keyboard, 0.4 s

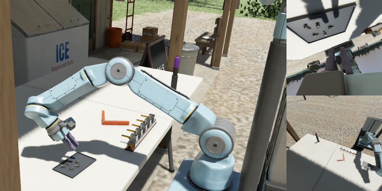R -212 639 1065, 65 76 -1, 27 -23 94, 14. Base. Camera 720, 3 36 93, 100 -9 0

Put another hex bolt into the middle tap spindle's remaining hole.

> a31 f29 s24 k11 q8 l4
